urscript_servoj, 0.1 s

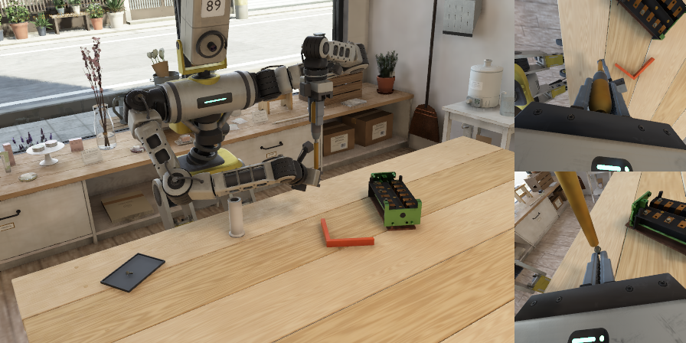R joints 54 0 -66 76 -81 65 -61, 350 208 116, -40 78 -49, 89 46 0, 4. L joints 116 57 -87 118 -65 105 149, 344 216 305, 0 0 -100, 100 -10 0, 30. Torso joints 357. Base. Camera 1512 -602 760, -81 43 -40, 48 87 -5
servoj([0.9373, 0.0004, -1.1490, 1.3234, -1.4103, 1.1290, -1.0675]) # right
rq_move(246) # right
servoj([2.0302, 0.9873, -1.5144, 2.0586, -1.1293, 1.8300, 2.6083]) # left
rq_move(186) # left
set_torso([0.357])
set_base([0.000, 0.000, 0.0000])

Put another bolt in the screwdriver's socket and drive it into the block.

servoj([0.9355, 0.0083, -1.1484, 1.3402, -1.4179, 1.1200, -1.0729]) # right
rq_move(255) # right
servoj([2.0317, 0.9861, -1.5136, 2.0580, -1.1282, 1.8313, 2.6095]) # left
rq_move(209) # left
set_base([0.000, 0.000, -0.0001])
